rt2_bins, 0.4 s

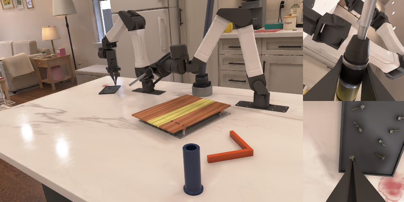R 76 -539 30, 1 0 -100, 76 -65 1, 2. L 159 -178 156, -40 -92 -4, 33 -18 93, 32. Camera 1110 585 411, -73 -60 -32, -61 79 -10

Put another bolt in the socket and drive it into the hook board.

0 177 141 138 131 104 174 255 128 128 128 128 128 128 165
